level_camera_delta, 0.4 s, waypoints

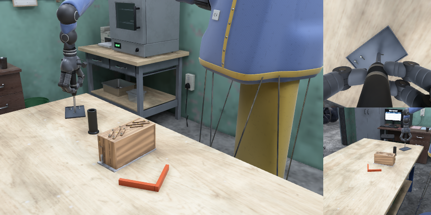R -426 474 1428, -3 100 7, -41 5 -91, 15, tips 0 -24 159, 15 18 158, -15 11 159. Base. Camera 593, 0 37 93, 100 0 0

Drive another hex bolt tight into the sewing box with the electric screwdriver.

R510501494500467499485t500513494i500485492m500495498
